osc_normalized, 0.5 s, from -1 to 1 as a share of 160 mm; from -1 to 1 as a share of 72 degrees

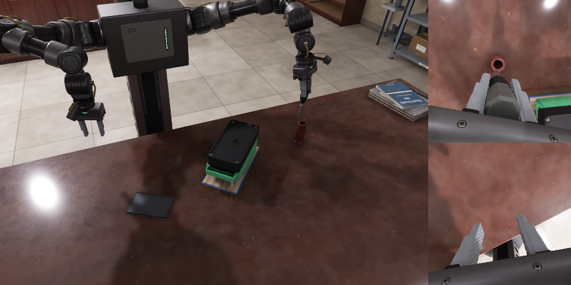R 448 -297 181, 0 0 -100, -34 -94 0, 50. L 571 536 248, 21 11 -97, 48 -87 0, 29. Base. Camera 1493 -210 922, -72 27 -64, 35 94 0

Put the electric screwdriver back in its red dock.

[0.000, 0.000, 0.000, 0.000, 0.000, 0.000, 0.09, 0.069, 0.035, -0.014, 0.000, 0.000, 0.000, 1.00, 0.000, 0.000, 0.000]
